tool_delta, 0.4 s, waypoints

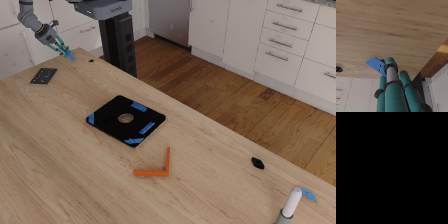R -602 845 1567, 37 85 38, -91 41 -5, 27. Base. Camera 1651, 0 64 77, 100 0 0

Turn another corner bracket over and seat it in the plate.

R495489483466480509496 B500500500
